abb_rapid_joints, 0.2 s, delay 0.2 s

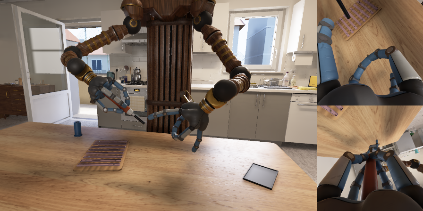R joints 60 62 -104 98 107 -50 -90, 638 -81 243, 2 79 -61, -40 56 72, 20, tips 0 -20 179, 20 -8 178, 8 20 176, -18 7 176. L joints 56 40 -81 82 83 -82 33, 635 142 131, -14 -68 -72, -94 -13 31, 0, tips 0 7 162, 126 0 171, 0 -8 162, -126 0 171. Torso joints 496. Base. Camera 1362 241 408, -96 -21 -20, -22 98 1
T_ROB_R: MoveAbsJ [59.9,62.4,-103.8,98.3,107.2,-49.7,-90.4], vmax, fine, tool0;
T_ROB_R: g_MoveTo 20.2;
T_ROB_R: Set_thumb [0.0,-19.9,178.8];
T_ROB_R: Set_index [20.1,-8.1,177.6];
T_ROB_R: Set_middle [8.4,19.9,176.2];
T_ROB_R: Set_ring [-17.8,7.2,175.7];
T_ROB_L: MoveAbsJ [56.4,39.9,-81.3,81.8,82.9,-82.2,32.7], vmax, fine, tool0;
T_ROB_L: g_MoveTo 0.0;
T_ROB_L: Set_thumb [0.0,7.2,162.4];
T_ROB_L: Set_index [126.0,0.0,171.3];
T_ROB_L: Set_middle [0.3,-7.7,162.3];
T_ROB_L: Set_ring [-126.0,-0.1,171.3];
Set_torso [495.5];
Set_base [0.0,0.0,0.0];

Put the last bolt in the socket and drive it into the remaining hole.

T_ROB_R: MoveAbsJ [59.9,62.5,-103.8,98.4,107.2,-49.7,-90.3], vmax, fine, tool0;
T_ROB_R: g_MoveTo 5.4;
T_ROB_R: Set_thumb [1.0,8.2,160.7];
T_ROB_R: Set_index [-20.9,-0.2,147.5];
T_ROB_R: Set_middle [0.4,-18.8,146.3];
T_ROB_R: Set_ring [17.2,-0.8,149.6];
T_ROB_L: MoveAbsJ [52.0,39.1,-79.3,79.4,87.5,-81.1,17.8], vmax, fine, tool0;
T_ROB_L: Set_thumb [0.0,5.5,161.2];
T_ROB_L: Set_middle [0.5,-4.6,160.2];
T_ROB_L: Set_ring [-126.1,-0.1,171.2];
Set_base [-0.2,0.0,0.0];
